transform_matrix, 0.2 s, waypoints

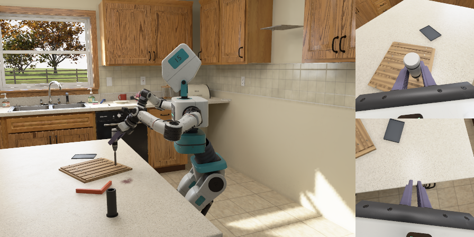R 418 -270 169, 41 0 -91, 0 -100 0, 14. L 524 172 163, 62 -36 -70, -50 -86 0, 32. Base. Camera 361 2025 594, -12 -98 -16, -99 12 -1
right matrix: 0.911 -0.001 0.413 0.418 0.000 -1.000 -0.002 -0.270 0.413 0.002 -0.911 0.169; gripper: 0.014
left matrix: 0.604 -0.504 0.617 0.524 -0.350 -0.864 -0.362 0.172 0.715 0.002 -0.699 0.163; gripper: 0.032
base: 0.000 0.000 0.000

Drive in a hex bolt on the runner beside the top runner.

right matrix: 0.911 -0.001 0.413 0.418 0.000 -1.000 -0.002 -0.270 0.413 0.002 -0.911 0.170
left matrix: 0.611 -0.503 0.611 0.523 -0.353 -0.864 -0.359 0.173 0.708 0.003 -0.706 0.158; gripper: 0.000
